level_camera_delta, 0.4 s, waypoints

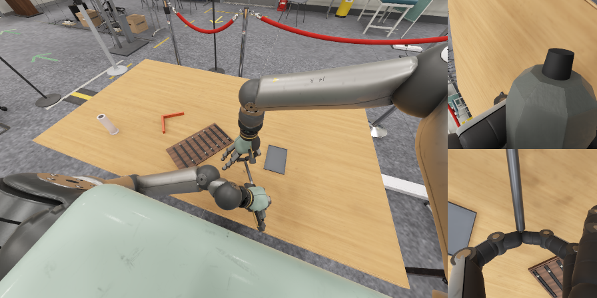R 85 535 315, 2 100 -8, -99 0 -16, 0, tips 0 -9 129, 23 88 140, 0 6 131, -23 86 141. L 173 583 162, 69 71 12, -70 70 -11, 0, tips 0 4 140, 23 33 49, 0 18 74, -23 33 49. Base. Head 20 55. Camera 638, 0 82 57, 100 0 0

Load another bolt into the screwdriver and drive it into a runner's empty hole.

R499499499503500500500t500503498i500504497m500498500r500500500 L513470506509500449500t500493498i494455472m506471447r506452471 B500500500
